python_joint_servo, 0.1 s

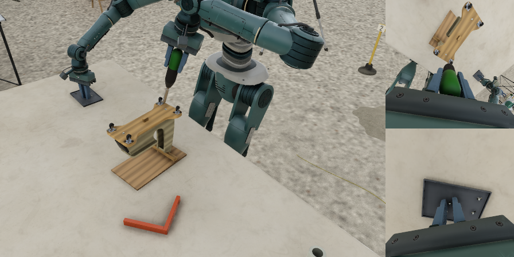R joints 56 53 -82 67 -102 63 -10, 487 -408 15, 1 0 -100, 45 -90 1, 14. L joints 91 58 -74 127 -82 85 -75, 380 158 351, 15 -29 -95, 55 -77 32, 34. Torso joints 453. Base. Camera 899 927 800, -49 -64 -60, -79 61 0
right.servo_j([0.980, 0.919, -1.439, 1.175, -1.780, 1.108, -0.183])
right.gripper.move(0.014)
left.servo_j([1.586, 1.019, -1.289, 2.210, -1.422, 1.475, -1.315])
left.gripper.move(0.034)
torso.move(0.453)
base.move(0.000, 0.000, 0.000)

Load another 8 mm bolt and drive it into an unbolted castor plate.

right.servo_j([0.969, 0.946, -1.440, 1.204, -1.781, 1.100, -0.178])
left.servo_j([1.587, 1.020, -1.287, 2.211, -1.420, 1.476, -1.315])
left.gripper.move(0.000)
